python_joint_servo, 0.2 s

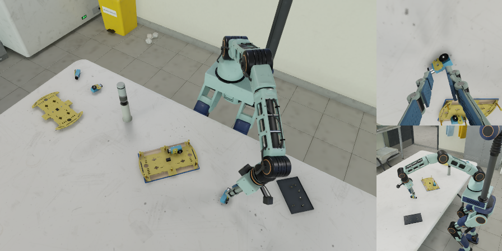R joints -34 57 4 59 -19 78 -32, 553 283 840, -2 -34 -94, 97 -25 7, 29. Torso joints 280. Base. Camera 1087 371 1830, -55 -31 -77, -52 85 3
arm.servo_j([-0.588, 0.990, 0.071, 1.032, -0.336, 1.356, -0.564])
arm.gripper.move(0.029)
torso.move(0.280)
base.move(0.000, 0.000, 0.000)

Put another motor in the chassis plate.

arm.servo_j([-0.555, 0.927, 0.061, 1.129, -0.265, 1.256, -0.401])
arm.gripper.move(0.030)
